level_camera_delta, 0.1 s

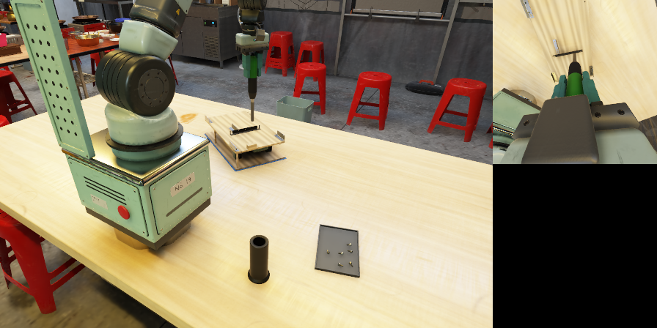R 17 302 1089, 0 100 0, 91 0 42, 30. Camera 579, 0 51 86, 100 1 0

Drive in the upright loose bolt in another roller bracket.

R544501478500500500470
